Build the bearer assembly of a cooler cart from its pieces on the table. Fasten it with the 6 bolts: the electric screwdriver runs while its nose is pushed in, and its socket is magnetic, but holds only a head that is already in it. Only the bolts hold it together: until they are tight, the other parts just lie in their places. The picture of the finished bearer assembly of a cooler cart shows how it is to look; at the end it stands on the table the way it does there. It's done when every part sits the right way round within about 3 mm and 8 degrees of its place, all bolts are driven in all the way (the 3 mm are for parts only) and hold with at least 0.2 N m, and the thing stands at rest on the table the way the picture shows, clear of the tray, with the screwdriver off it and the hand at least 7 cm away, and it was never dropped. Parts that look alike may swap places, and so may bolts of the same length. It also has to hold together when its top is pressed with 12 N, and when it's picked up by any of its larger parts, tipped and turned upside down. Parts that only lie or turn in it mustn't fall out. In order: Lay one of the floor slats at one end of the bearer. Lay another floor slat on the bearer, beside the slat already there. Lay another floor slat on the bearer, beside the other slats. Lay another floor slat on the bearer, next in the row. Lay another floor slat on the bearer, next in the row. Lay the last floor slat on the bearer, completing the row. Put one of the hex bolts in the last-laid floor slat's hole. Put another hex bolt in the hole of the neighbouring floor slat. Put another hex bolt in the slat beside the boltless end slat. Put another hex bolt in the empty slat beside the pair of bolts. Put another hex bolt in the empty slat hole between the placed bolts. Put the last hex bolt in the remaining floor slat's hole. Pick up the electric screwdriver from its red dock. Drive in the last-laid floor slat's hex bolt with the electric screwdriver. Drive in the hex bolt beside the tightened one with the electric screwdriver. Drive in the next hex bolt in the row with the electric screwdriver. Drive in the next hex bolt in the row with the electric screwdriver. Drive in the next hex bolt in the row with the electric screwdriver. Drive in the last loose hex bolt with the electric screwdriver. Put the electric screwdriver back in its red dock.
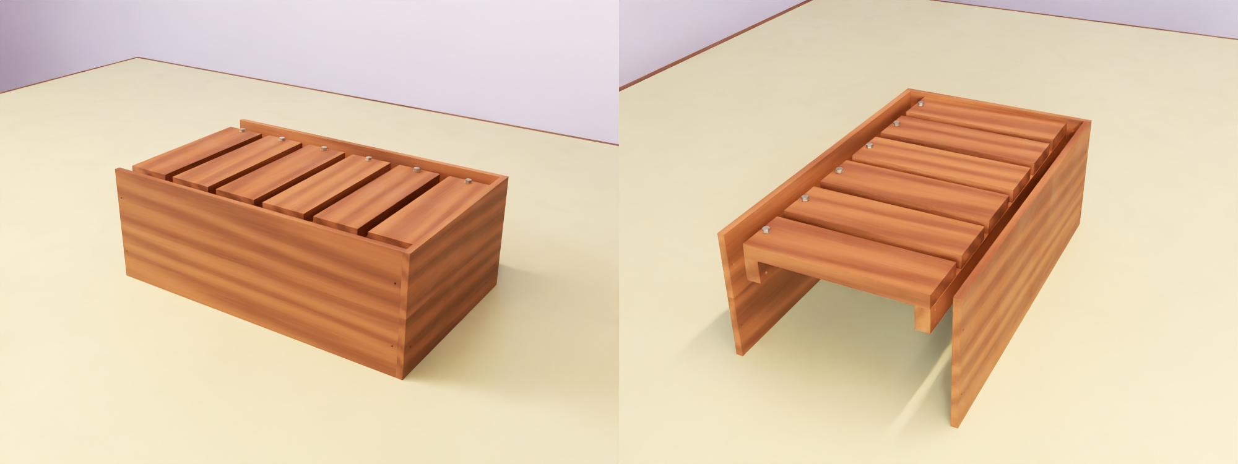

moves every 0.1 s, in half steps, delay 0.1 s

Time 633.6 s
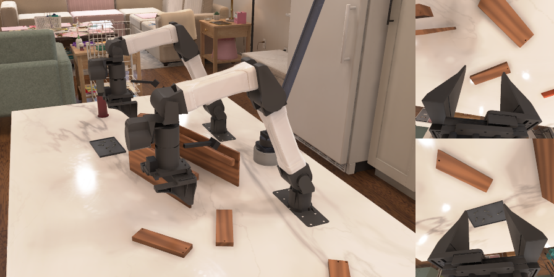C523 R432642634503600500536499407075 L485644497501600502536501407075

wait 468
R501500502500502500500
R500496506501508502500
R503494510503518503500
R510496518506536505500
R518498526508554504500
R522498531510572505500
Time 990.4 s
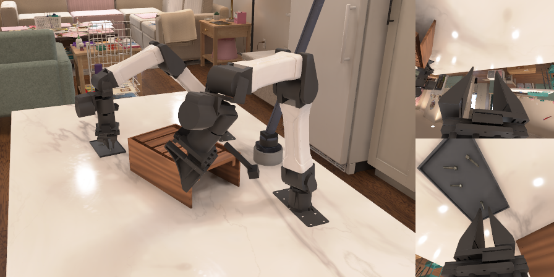C523 R413664619503600500600497500014 L488623473446582520463498407045

R499502504490596488500
R502510506493602485500
R503512503495602483500
R502508499492602481500
R501500497490602482500
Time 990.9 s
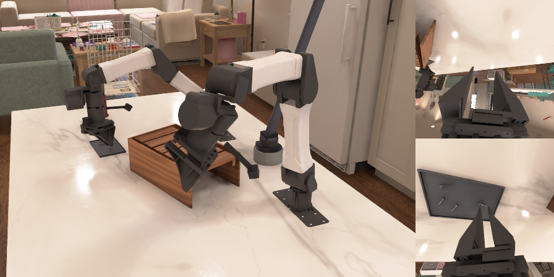C523 R413663619508599488566486426014 L488623473446582520463498407045

R497492497491602484500
R496490499491600484500
R498490501492598480500
R496484501491598478500
R493480498489598478500
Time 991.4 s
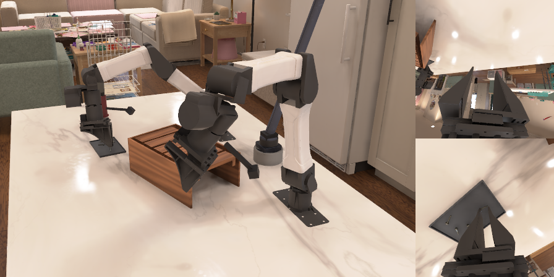C523 R413664619510597476485478404014 L488623473446582520463498407045

R493478498489600478500
R494482500490598476500
R494486502491598471500
R496488501490596468500
R496488501489588470500
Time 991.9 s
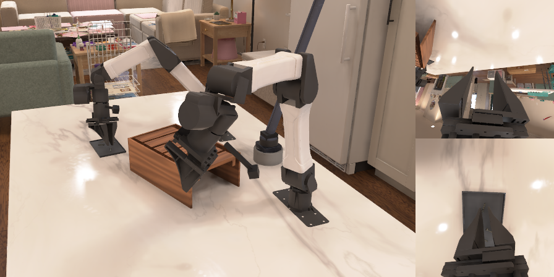C523 R412663619508593463414487450014 L488623473446582520463498407045

R497488503490570476500
R497486503493548483500
R496486501496526493500
hold
hold
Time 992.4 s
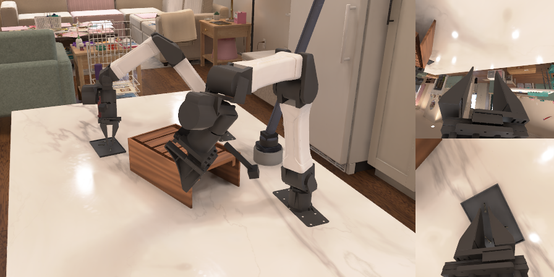C523 R412663620506590458401499483014 L488623473446582520463498407045

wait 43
R496490501
R495506506503502501500
R495520510508500500500
R495526510508500498500
R494528506505502496500
R495526504
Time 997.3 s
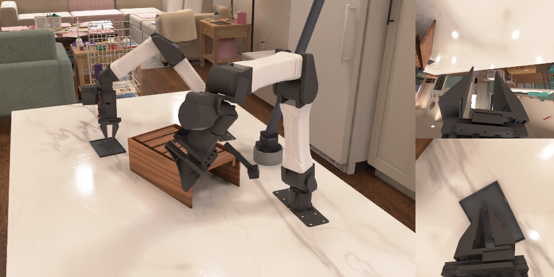C523 R412666621507592461401501483014 L488623473446582520463498407045

R494526506503502497500
R495526506505500496500
R496526508505500496500
R496522508506500498491
hold
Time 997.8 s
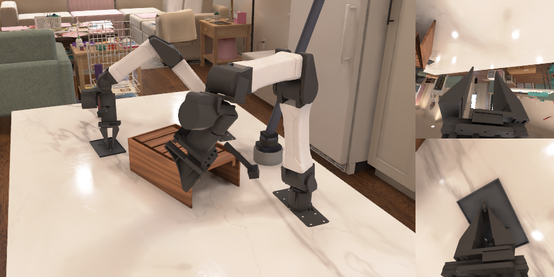C523 R412668621509592462401503483015 L488623473446582520463498407045

hold
hold
hold
R495520506504500499497
R493516504
R494514502504500499504
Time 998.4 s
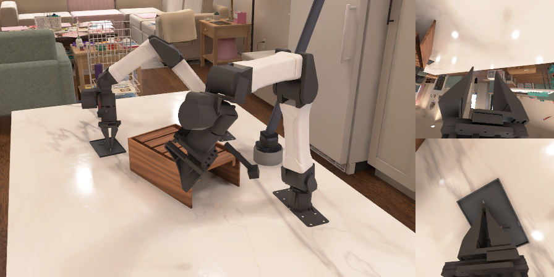C523 R412668621509592461401503483006 L488623473446582520463498407045

R493512504503500501500
hold
hold
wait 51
R497502503
R496486501501500502500
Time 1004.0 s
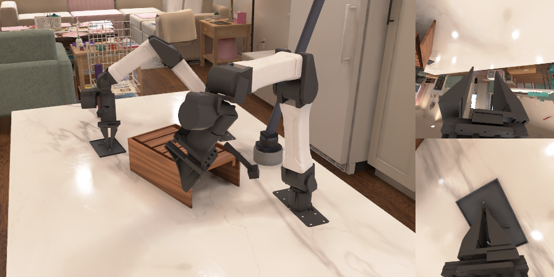C523 R412667621509592461401502483006 L488623473446582520463498407045

R496466495497496505500
R501446483495488510500
R506424473489476518500
R515408460485462528500
R526398448482446537500
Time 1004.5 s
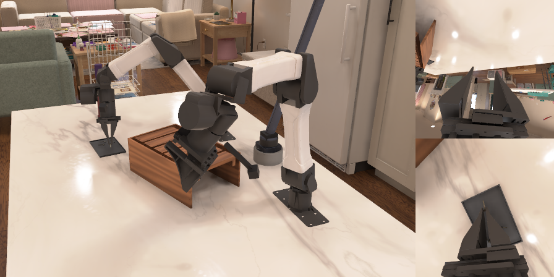C523 R414659617508590458405495470006 L488623473446582520463498407045

R537400443479434542500
R541408441477428547500
R541420443476426551500
R547436448474426552500
R550450451474426552500
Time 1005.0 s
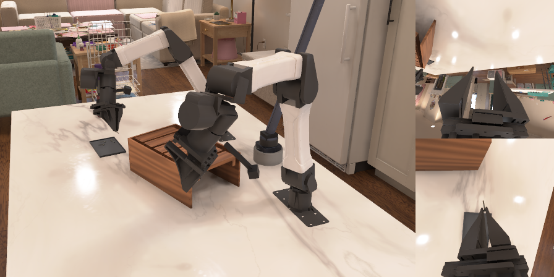C523 R424642605504584446445457428006 L488623473446582520463498407045

R551460455476426551500
R551464455476426551500
R547466456475428554500
R546468459473430556500
R547468456471426561500
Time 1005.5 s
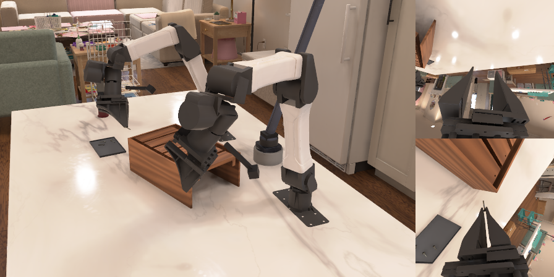C523 R435635594507574434517433427006 L488623473446582520463498407045

R546466452468422564500
R546464452466424567500
R541464456467430563500
R541468456466434561500
R538476455466436561500
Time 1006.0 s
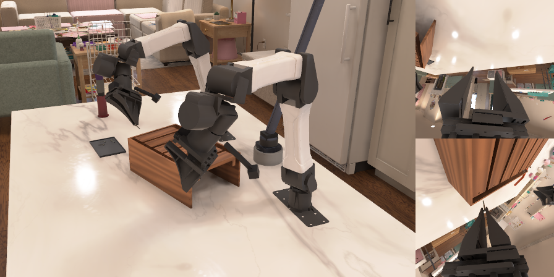C523 R444629584516561423581447475006 L488623473446582520463498407045

R540484454464440561500
R538492455464442559500
R538498459467448554500
R535502464469456547500
R528504475475468535500
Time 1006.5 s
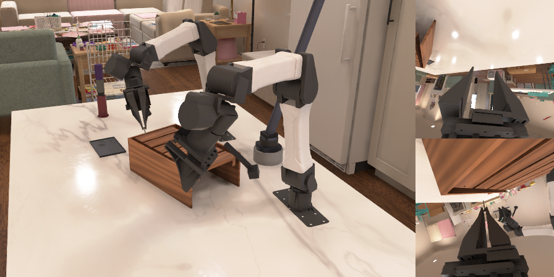C523 R452630574527550418596489525006 L488623473446582520463498407045

R520508483484478522500
R512514490
R509520495
R505520496498496501500
R506514498500498500500
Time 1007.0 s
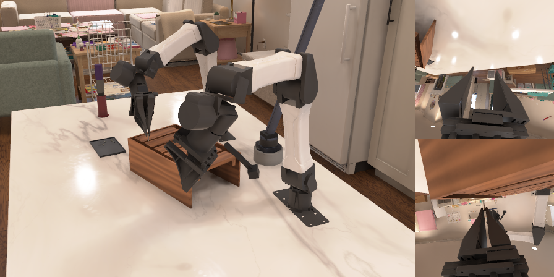C523 R454634572530548417594499534006 L488623473446582520463498407045

hold
R504510499
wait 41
R504510499501498497500
R506516498501498496500
R506520500502498493500
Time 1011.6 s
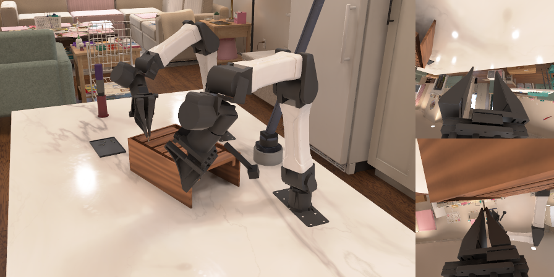C523 R454635572530548417594499534006 L488623473446582520463498407045

R506522500
R506522500505498494500
R504524501505498494500
R503526503506500494500
R503528503506500494500
